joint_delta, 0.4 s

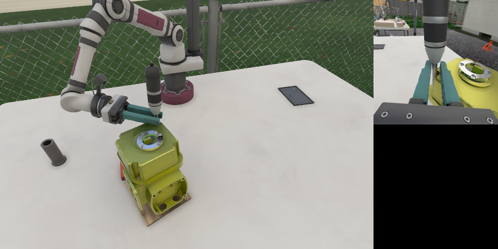R joints 47 54 87 26 120 -5, 414 -119 207, 41 90 -15, 91 -41 0, 17. Camera 866 -125 561, -74 15 -65, 22 97 -4

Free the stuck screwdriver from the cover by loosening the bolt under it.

R515450618619399506500
